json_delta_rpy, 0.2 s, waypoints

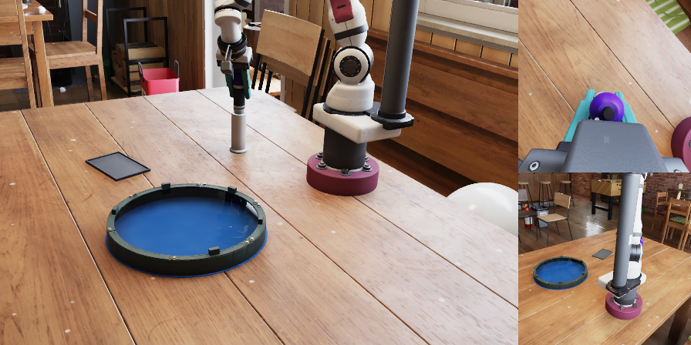R 135 -283 157, -31 -33 -89, -73 68 0, 30. Camera 787 1018 585, -44 -80 -41, -88 47 3

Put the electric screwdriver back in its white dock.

{"arm": {"position": {"x": 0.3, "y": 0.1, "z": -0.2}, "rotation": {"roll": 0.0, "pitch": 0.1, "yaw": 0.0}, "grip": 0.00}}
